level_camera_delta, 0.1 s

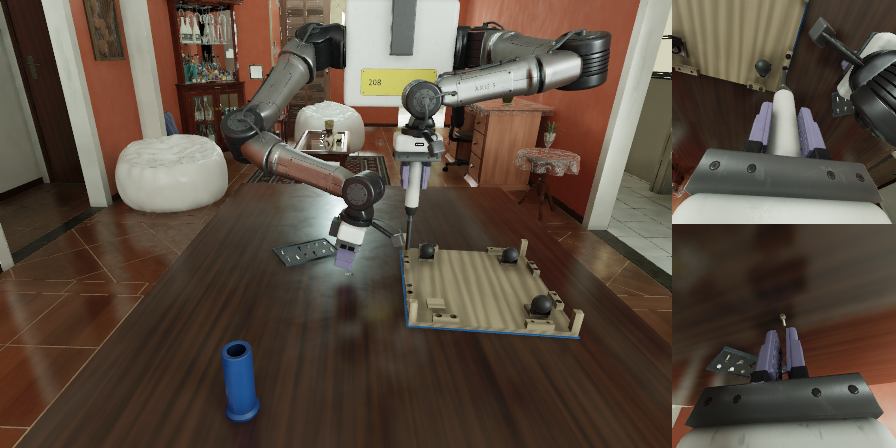R 22 432 814, -22 98 4, -18 0 -98, 9. L 171 259 857, -1 100 0, -100 -1 1, 30. Base. Camera 466, 0 39 92, 100 -1 0

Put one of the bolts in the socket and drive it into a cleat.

R499505499500501500501 L500499500500500500471 B500500500
